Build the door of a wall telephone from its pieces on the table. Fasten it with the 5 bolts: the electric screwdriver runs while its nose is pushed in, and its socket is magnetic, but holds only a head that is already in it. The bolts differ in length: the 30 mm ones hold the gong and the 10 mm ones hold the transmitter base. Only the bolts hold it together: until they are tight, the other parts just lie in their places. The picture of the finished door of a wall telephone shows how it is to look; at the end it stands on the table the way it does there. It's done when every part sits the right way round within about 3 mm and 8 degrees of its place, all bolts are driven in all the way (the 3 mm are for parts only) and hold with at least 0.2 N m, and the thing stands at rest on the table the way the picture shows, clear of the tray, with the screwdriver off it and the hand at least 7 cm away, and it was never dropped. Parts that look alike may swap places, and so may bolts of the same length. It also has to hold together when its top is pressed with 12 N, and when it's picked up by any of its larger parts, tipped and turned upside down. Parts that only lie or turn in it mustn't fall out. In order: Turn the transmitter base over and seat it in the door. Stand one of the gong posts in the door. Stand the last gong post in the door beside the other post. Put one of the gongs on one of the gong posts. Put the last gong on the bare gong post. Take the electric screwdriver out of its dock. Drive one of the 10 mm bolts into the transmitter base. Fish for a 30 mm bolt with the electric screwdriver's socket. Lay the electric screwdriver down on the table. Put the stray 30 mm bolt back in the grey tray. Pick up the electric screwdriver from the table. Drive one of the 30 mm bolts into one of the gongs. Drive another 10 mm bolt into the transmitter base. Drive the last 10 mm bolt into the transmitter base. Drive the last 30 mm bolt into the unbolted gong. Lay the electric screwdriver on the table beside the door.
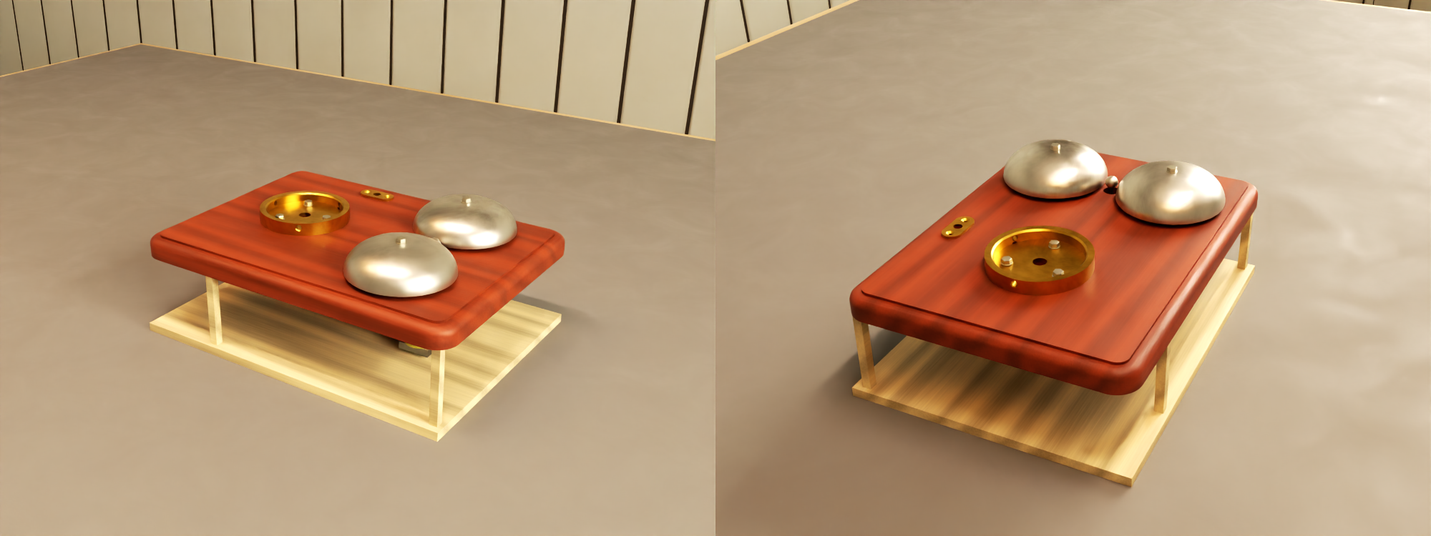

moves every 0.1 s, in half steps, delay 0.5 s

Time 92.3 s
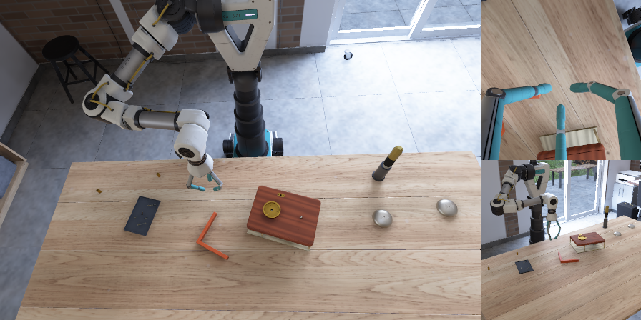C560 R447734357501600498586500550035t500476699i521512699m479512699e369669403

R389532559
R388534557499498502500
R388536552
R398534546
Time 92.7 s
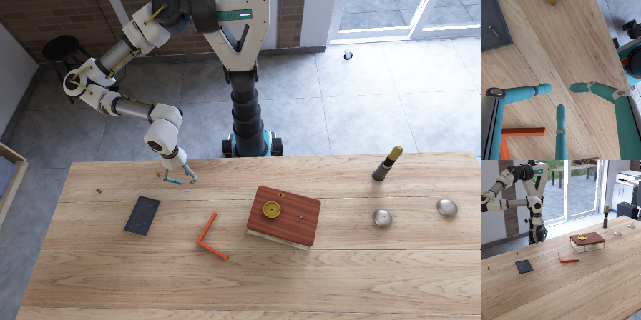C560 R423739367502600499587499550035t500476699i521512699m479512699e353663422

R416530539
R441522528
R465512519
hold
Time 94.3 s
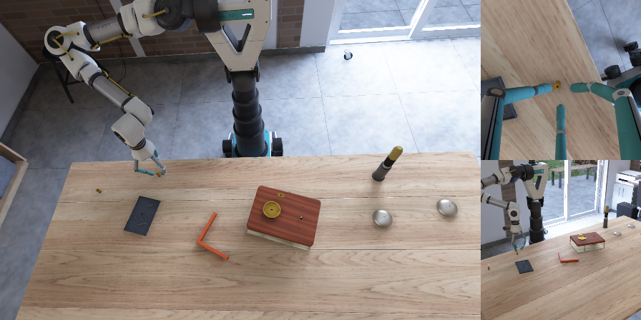C560 R390750383501600499586500551035t500476699i521512699m479512699e339643452

R487526499
R493524501t500503500i498499500m502499500
R499524502t500498501i503502501m497502501
R501520503
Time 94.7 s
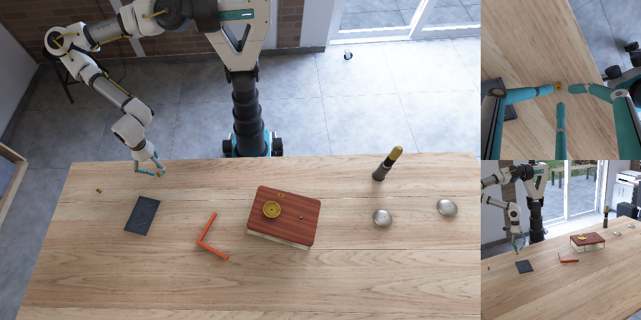C560 R390751383501600499586500551026t500480698i517510698m483509698e339643452

R502516501
R502510501
hold
hold
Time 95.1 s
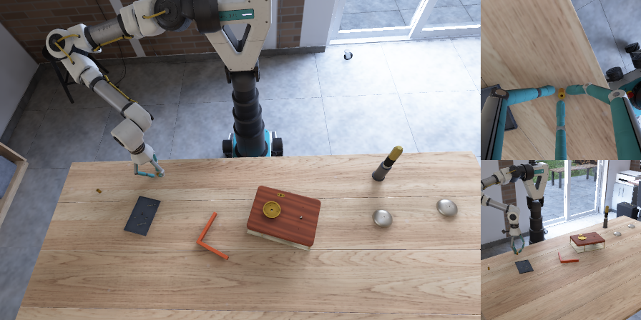C560 R388756382501600500586500550021t500483698i514508698m486508698e340645451

hold
hold
hold
Rt500502500i498499500m501499500
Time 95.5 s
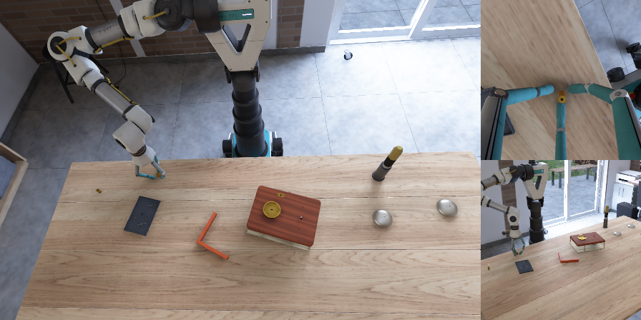C560 R387759382501600500586500550028t500480699i517510699m483510699e340646450

Rt500505500i496498500m504498500
hold
Rt500504500i496498500m504498500
Rt500503499i496498499m504498499
Rt500504498i495497498m505497498
Rt500504499i496497499
Ri497498499m503498499
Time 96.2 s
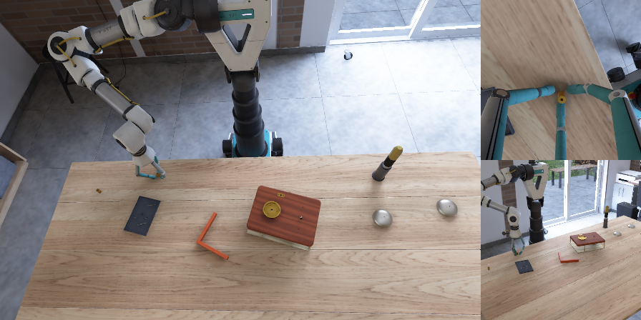C560 R388759382501600500586500550022t500483699i515509699m485509699e340647450

hold
Ri497499499m503499500
hold
hold
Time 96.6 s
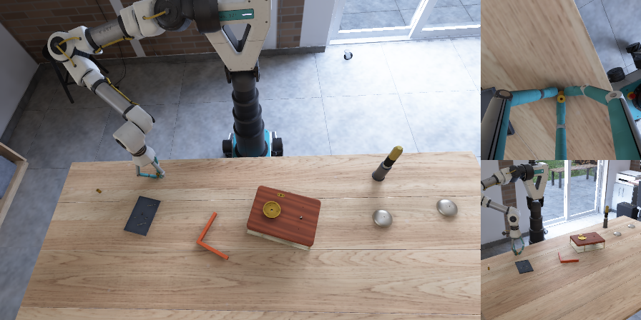C560 R387759382501600500586500550012t500488698i510506698m489506698e340647450

hold
Rm503498499
hold
hold
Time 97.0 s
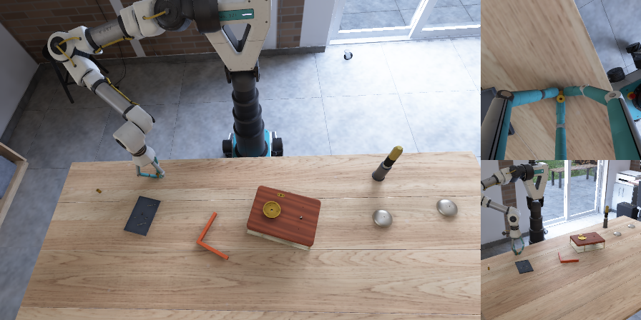C560 R387759382501600500586500550010t500489698i510506698m489506699e340647450

Rm503499499
hold
hold
R501496503t500504499i495497499m506497498
R501490503t500505498i493496498m508496497
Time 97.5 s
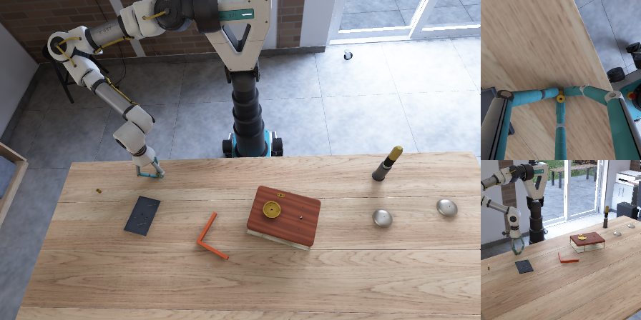C560 R388759382501600500586500550010t500489698i510506698m489505699e340647450

R503484503
R504474502t500505498i492496497m508496497
R504468502t500505499
R502470501
R502476501
R502484501
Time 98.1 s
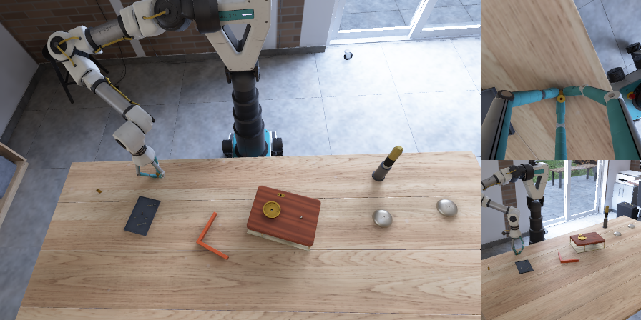C560 R387758382501600500586500550009t500490698i510505699m490505699e340646451

hold
hold
Rm509496497
hold
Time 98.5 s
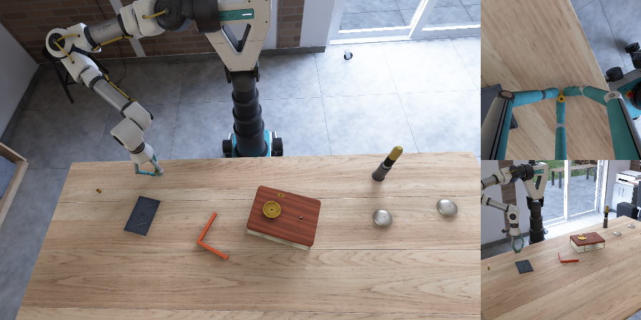C560 R388755382501600499586500550009t500490698i510505699m490505698e340644451

hold
hold
R506496501
R512494497
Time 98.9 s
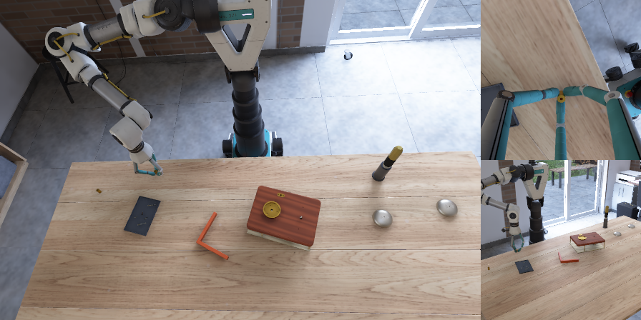C560 R388753382501600499586500550009t500490698i510505699m490505698e339644452

R525488494m508497497
R535484492
R550480488
R562478484m508496497
R575474480e514528456
R589470475
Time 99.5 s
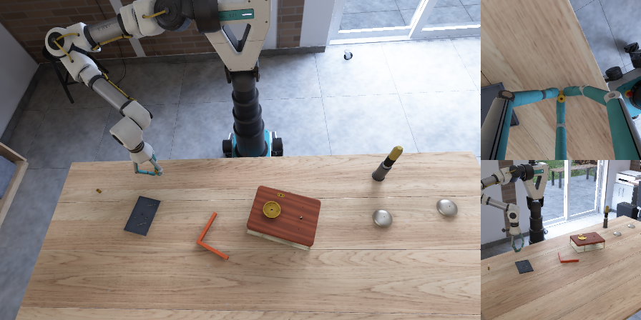C560 R388753382501600500586500550008t500490698i510505699m491505698e339644451

R599468471i491497497
R611466469
R616466467
R619466466t500504499i492496497
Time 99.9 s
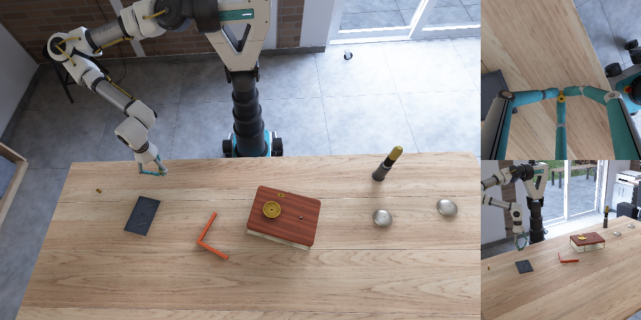C560 R395750380501600499586500550008t500490698i510505699m491506698e341647448

R621470465
R621472465
R621474465
R621474465
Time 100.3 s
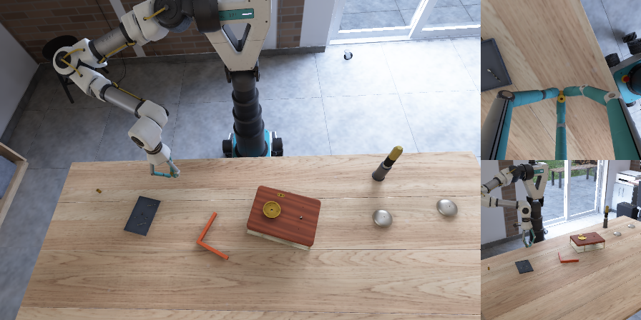C560 R410746375501600500586500550008t500491698i510506699m491506698e345655437

R620476465
R622478464e586526412
R622482464498500499500
R622482464
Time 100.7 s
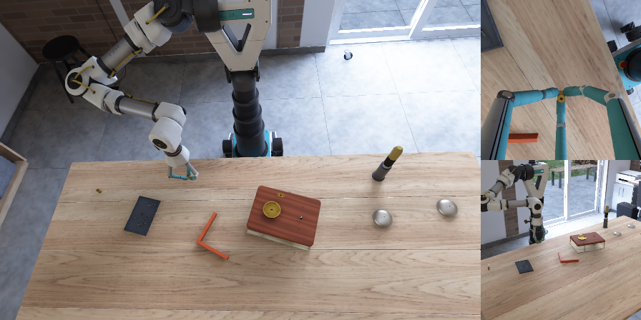C560 R429741369501600500587500550009t500490699i510506699m491506698e354664422

R622484464
R622484464
R624486464
R624490464
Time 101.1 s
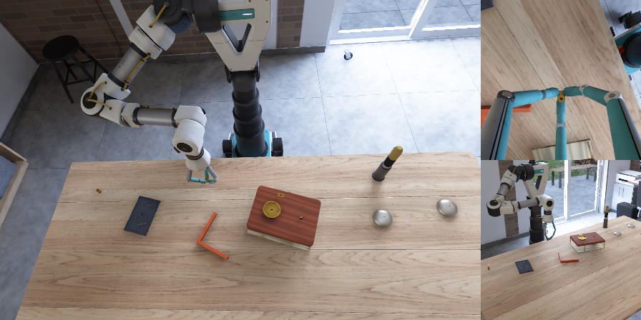C560 R448737363501600500587500550009t500490699i510506699m491506698e368671406

R626494465
R626496465
R625496467
R623496466
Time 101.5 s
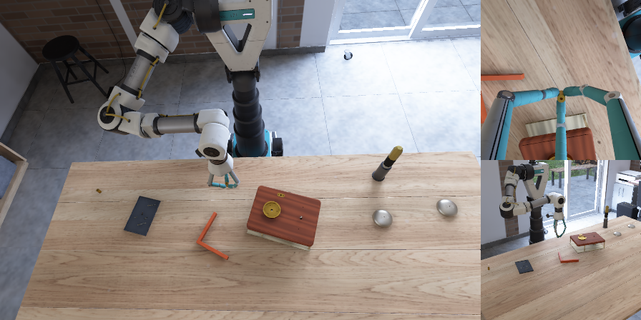C560 R468735356501600499587500550009t500490699i510506699m491506698e385674393

R623500466
R621504465
R617506466
R609508468
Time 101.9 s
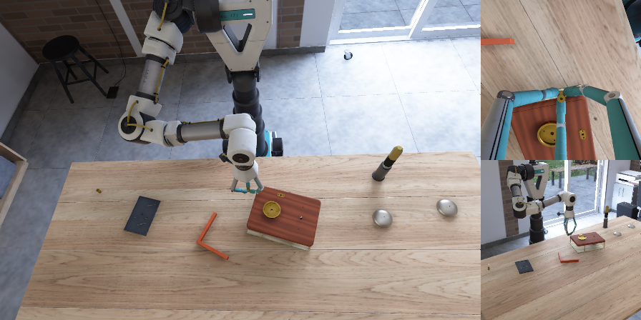C560 R488734350501600500587500550009t500490699i510506699m491506698e404675383

R597506472
R586506476
R572504478
R558506483
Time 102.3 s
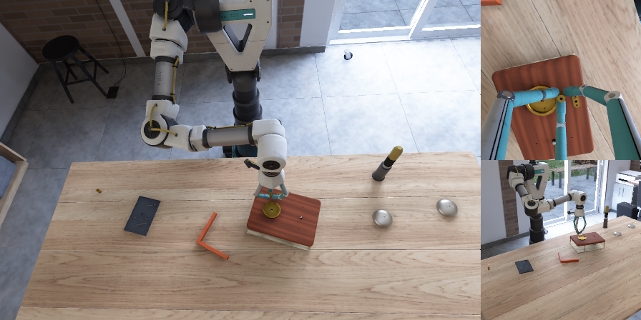C560 R508734344500600500586500550008t500490699i510506699m491506698e423674378

R544504490
R534502493
hold
hold
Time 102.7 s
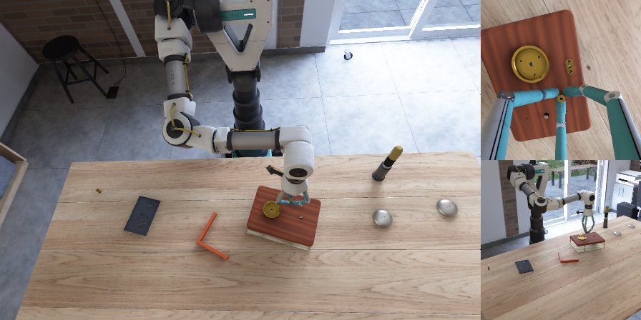C560 R524736338501600500587500550008t500490699i510505699m491506698e441672376

hold
R502498501
hold
hold
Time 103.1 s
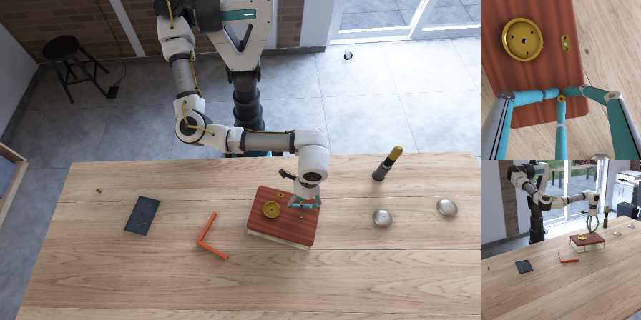C560 R532737336501600499587500550008t500490699i510505699m491506698e450670376

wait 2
R501500503i493497498
R503504503i494498498m507497498
R504508502500498500500t500503499
R504512502m506498498
R504514502i494497498
R503512503
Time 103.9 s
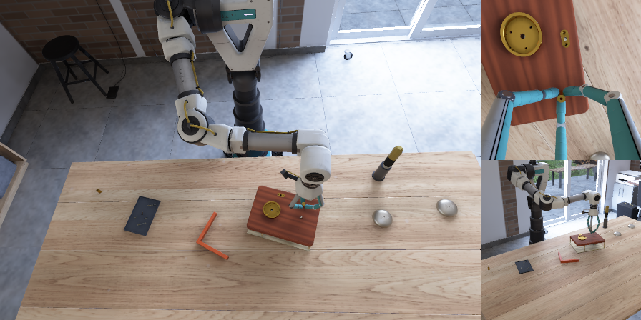C560 R534737335501600499586500550008t500490699i510505699m491506698e451670377

R503510503
Rt500502499
R501504503
R502502501i494498498
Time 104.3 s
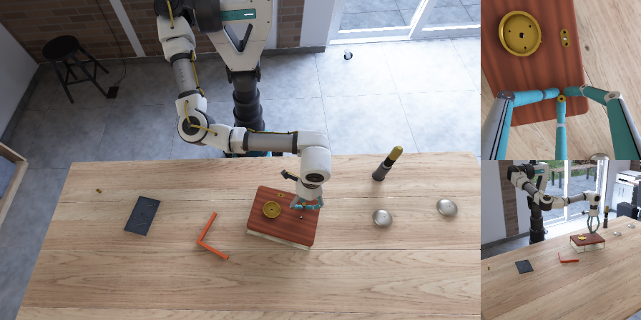C560 R534738335501600499586500551009t500490698i510506699m490506699e451670377

hold
hold
Rm505497498
hold
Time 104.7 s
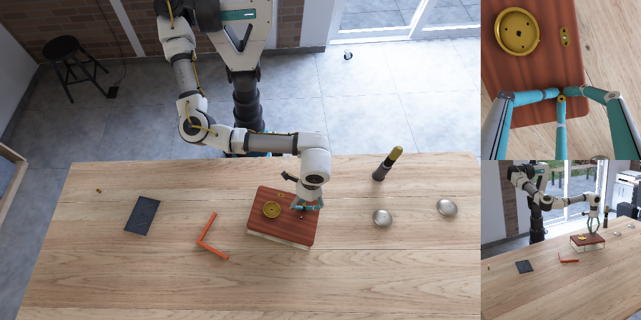C560 R534740335501600499586500551009t500490698i510506699m491506699e451671377

hold
hold
hold
R501498503
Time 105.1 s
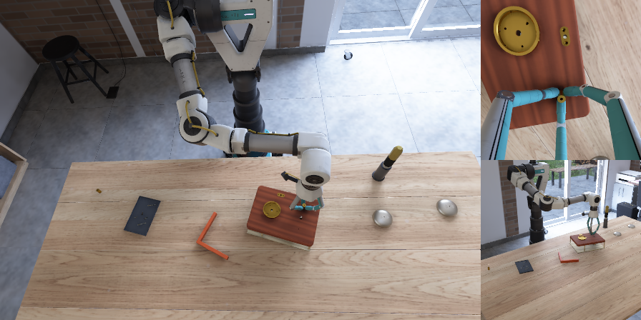C560 R534741335501600499586500551009t500490698i510506699m491506699e451671377

R499496502
hold
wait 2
R502500501
Ri494497498
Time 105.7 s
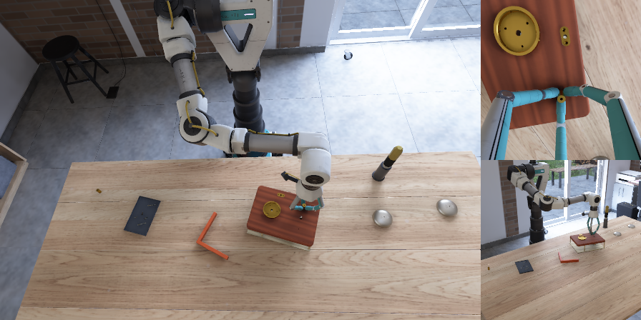C560 R534741335501600499586500551009t500490698i510506699m490506699e451671377

hold
R501500503
hold
hold
hold
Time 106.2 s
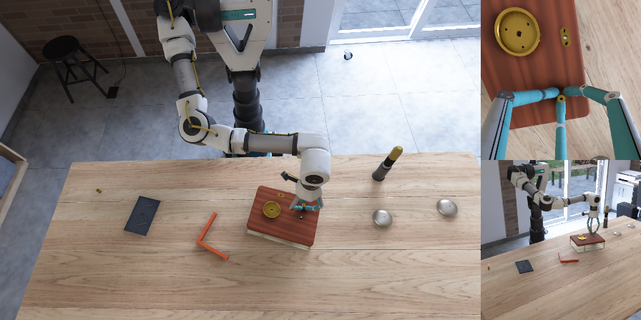C560 R534741335501600499586500551009t500490698i510506699m490506699e451671377

Rm506498498
hold
Ri496498498m505498498
Rt500501500i498499500m502499500
Rt500499500i501500500m499500500
Ri501501500m499501500
Rt500498500i502501500m498501500
Rt500498500i502501500
hold
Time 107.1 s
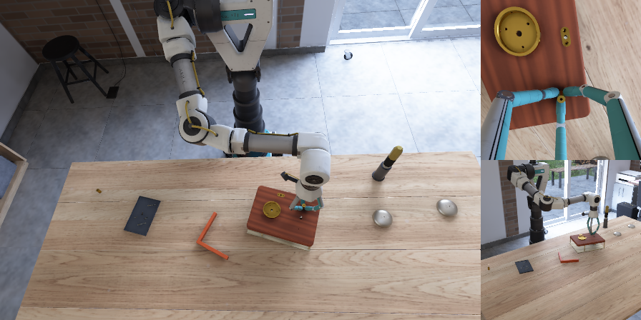C560 R534741335501600499586500551009t500490698i510506699m490506699e451671377

Rm499501500
Rt500498500i502501500m497502500
Rt500494500i505503500m494504500
Rt500494501i507504501
Ri505503501m497502501
Rt500498501
Ri502501501
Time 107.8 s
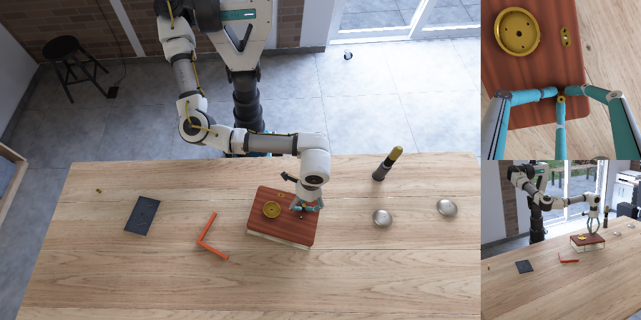C560 R534741335501600499586500551015t500487698i512507699m488507699e451671377

hold
Rt500499500
hold
hold
Ri502501501m499500500
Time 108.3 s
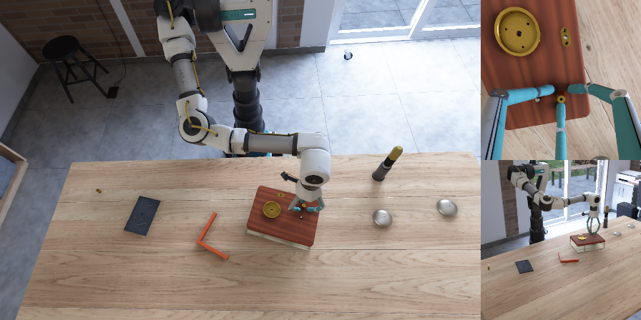C560 R534741335501600499586500551028t500480700i518510699m483510699e451671377

hold
Rm499501500
R501498503t500499500i503502501m499501500
R501494503
R501486503
R501480503
R502472501i499500499
R502466501i499499499
R502464501i499499499
R501468503
R501478503
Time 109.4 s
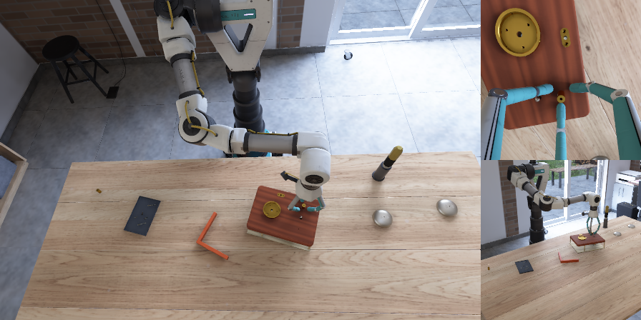C560 R534740335501600499586500551032t500478700i520512700m481511699e451671377

hold
hold
hold
hold
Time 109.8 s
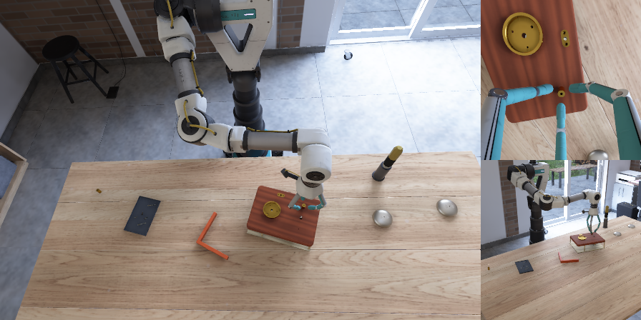C560 R534735335501600499586500551031t500478700i519511699m481511699e451669376

hold
hold
hold
hold
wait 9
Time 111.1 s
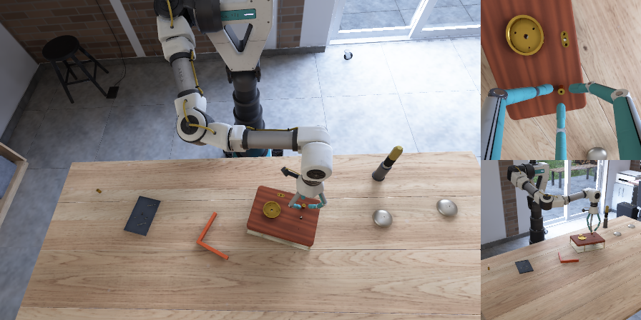C560 R534733335501600499586500551031t500478700i519511699m481511699e451668376

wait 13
Rt500499500i501501500m499501500
R495496502t500497500i502501500m498501500
R485492504m498501500
R465488508
R447484511
R419480514e416504492
R398476515
R380474518e376494496
R370474520e365476498
R365478522
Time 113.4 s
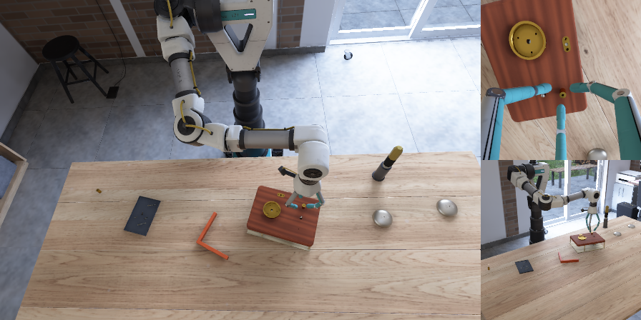C560 R531732336501600499586500551035t500476700i521512699m479512699e448668376

R364482523
R364486523
R363490521
R363492521
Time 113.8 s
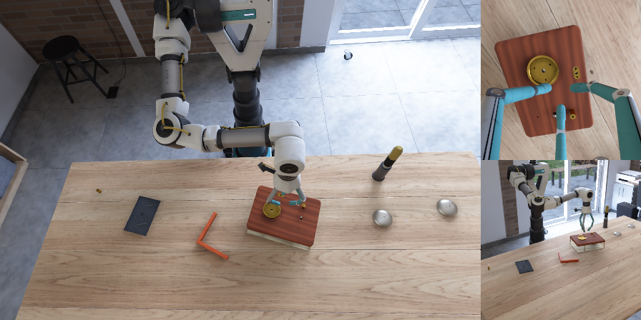C560 R514729338501600498586500551036t500476700i521512699m479512699e432669375

R362494523
R364496523
R362498523e379480563
R362500523
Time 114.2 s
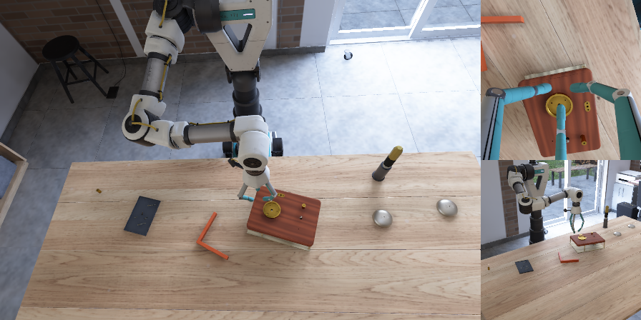C560 R491726342502600498586499551036t500476700i521512699m479512699e410667377

R362502523
R362504523
R362506523
R363506521
